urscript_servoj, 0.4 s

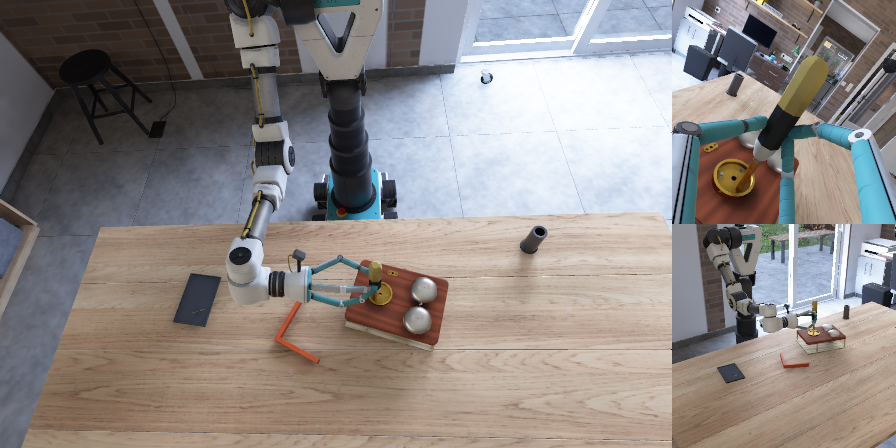R joints 34 -2 4 73 81 -96 14, 627 70 951, -1 99 -11, 100 2 2, 18, tips 0 -27 199, 6 8 195, -5 8 195. Torso joints 398. Base. Camera 951 65 1808, -49 -9 -86, -2 100 -9
servoj([0.5980, -0.0373, 0.0780, 1.2680, 1.4075, -1.6781, 0.2411])
rq_move(229)
set_thumb([0.000, -0.027, 0.199])
set_index([0.006, 0.008, 0.195])
set_middle([-0.005, 0.008, 0.195])
set_torso([0.398])
set_base([0.000, 0.000, 0.0000])

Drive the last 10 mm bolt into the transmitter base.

servoj([0.5934, -0.0142, 0.0425, 1.2633, 1.4341, -1.6516, 0.2369])
set_thumb([0.000, 0.009, 0.186])
set_index([-0.004, -0.019, 0.185])
set_middle([-0.002, -0.017, 0.188])
set_base([0.000, 0.000, 0.0001])
